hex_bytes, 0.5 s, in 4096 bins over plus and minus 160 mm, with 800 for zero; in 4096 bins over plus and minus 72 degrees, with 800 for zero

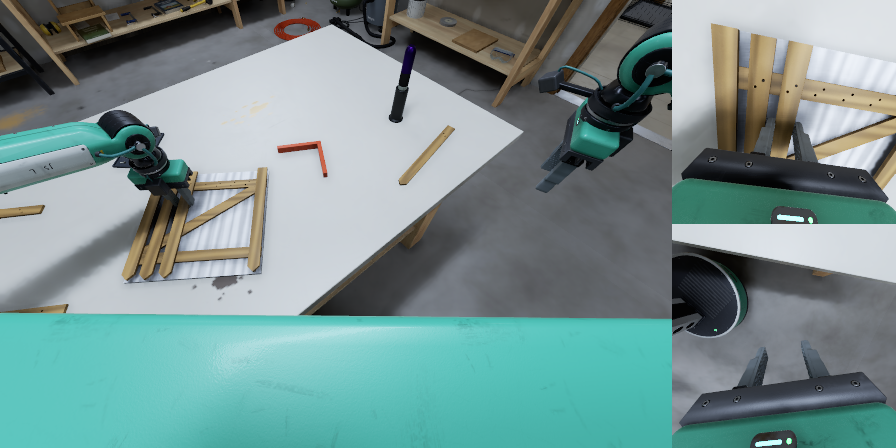R 394 372 334, 0 100 0, 51 0 86, 50. L -393 548 404, 0 100 0, 100 0 7, 26. Base. Camera 575, 0 85 52, 100 0 0

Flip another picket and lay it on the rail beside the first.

8008008008008008008B88107EF7EA80D7FF8009FB800800800
